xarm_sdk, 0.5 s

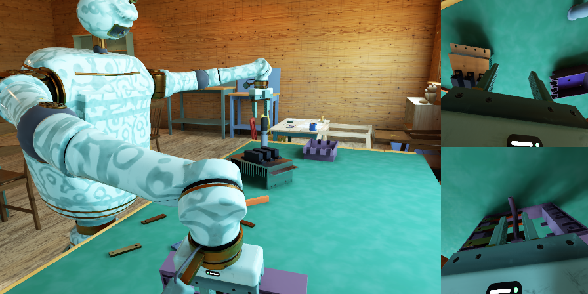R 634 -365 99, -2 23 -97, -99 -11 0, 30. L 347 711 240, 0 0 -100, 49 87 0, 62. Base. Camera 798 -733 445, -40 88 -23, 91 41 -1
right.set_servo_cartesian([633.7, -365.5, 98.5, -179.9, 13.1, -83.7])
right.set_gripper_position(228)
left.set_servo_cartesian([347.1, 710.6, 239.9, 180.0, 0.1, 150.4])
left.set_gripper_position(481)
base.move(0.0, 0.0, 0.0)

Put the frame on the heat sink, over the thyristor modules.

right.set_servo_cartesian([634.1, -362.7, 90.1, -179.8, 13.1, -83.7])
left.set_servo_cartesian([347.1, 710.9, 239.6, 179.9, 0.0, 150.4])
base.move(0.1, -0.2, 0.0)
